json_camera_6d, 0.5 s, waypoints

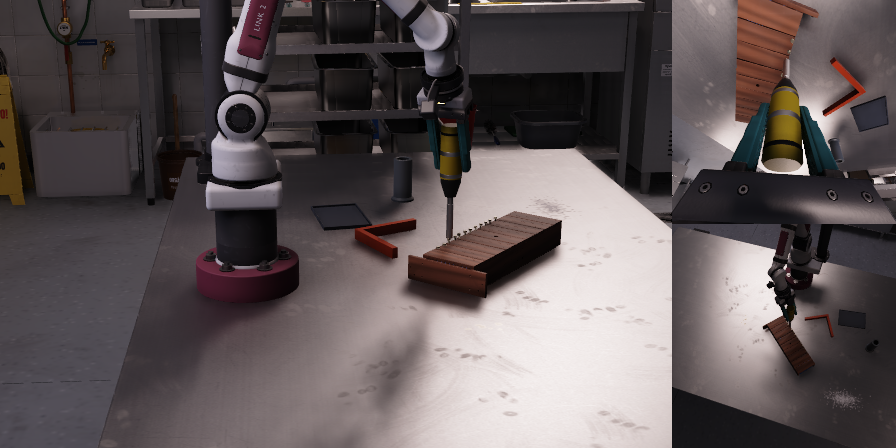R 196 -103 1755, 17 80 58, -89 -13 43, 37. Camera 621, -1 -95 -30
{"arm": {"position": [0.196, -0.103, 1.755], "rotation": [-0.418, 0.590, -0.690, -0.893, -0.129, 0.431], "gripper": 0.037}}

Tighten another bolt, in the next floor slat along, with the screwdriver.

{"arm": {"position": [0.196, -0.102, 1.756], "rotation": [-0.418, 0.590, -0.690, -0.893, -0.130, 0.430], "gripper": 0.027}}
